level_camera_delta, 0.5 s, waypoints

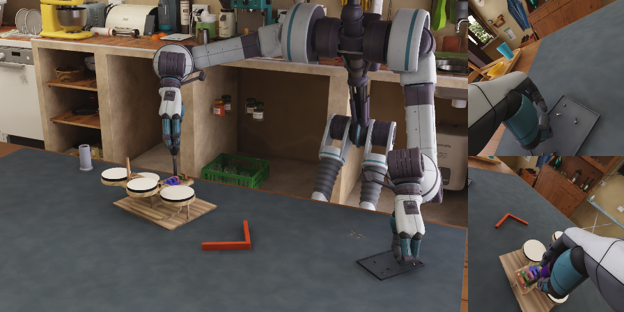R -185 594 1633, 2 100 0, -11 0 -99, 24, tips 22 35 153, 33 78 154, 9 82 154. L 427 758 1198, -3 100 -3, -4 3 100, 0, tips 24 -45 133, 27 -72 135, 8 -54 93. Base. Camera 1547, 0 37 93, 100 0 0

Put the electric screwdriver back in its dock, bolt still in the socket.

R503500500501500500485t501526491i499494498m499484494 L500500500t500500500i500501500m500499500 B500500500
